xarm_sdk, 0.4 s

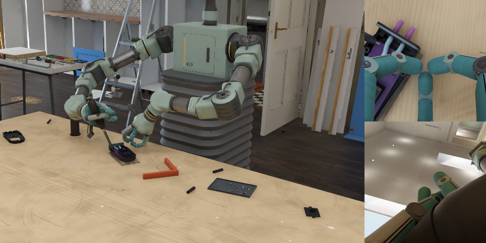R 554 -90 184, 19 98 9, -92 15 36, 25, tips 0 25 137, 13 13 156, -16 8 156. L 414 -113 40, 12 -59 -80, -83 -51 24, 8, tips 0 12 133, 10 -6 133, -10 -6 132. Base. Camera 1780 1125 689, -78 -56 -29, -59 81 3
right.set_servo_cartesian([553.8, -89.9, 184.4, 75.3, 68.2, 155.0])
right.set_gripper_position(147)
right.move_thumb(0.0, 25.1, 136.6)
right.move_index(12.8, 13.1, 155.5)
right.move_middle(-15.6, 7.9, 155.6)
left.set_servo_cartesian([413.8, -112.6, 39.7, 163.1, -33.3, -49.0])
left.set_gripper_position(45)
left.move_thumb(0.0, 11.7, 132.8)
left.move_index(10.1, -6.3, 132.9)
left.move_middle(-10.3, -5.6, 132.5)
base.move(0.0, 0.0, 0.0)

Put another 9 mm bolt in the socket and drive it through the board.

right.set_servo_cartesian([514.9, -72.8, 189.5, 79.3, 83.1, 158.8])
right.set_gripper_position(161)
right.move_thumb(3.0, 35.0, 127.7)
right.move_index(12.1, 8.7, 154.9)
right.move_middle(-14.6, 3.4, 154.9)
left.set_servo_cartesian([413.7, -112.7, 39.8, 163.1, -33.3, -49.0])
left.set_gripper_position(46)
left.move_index(10.0, -6.3, 132.9)
left.move_middle(-10.1, -5.5, 132.4)
base.move(0.0, 0.1, 0.0)
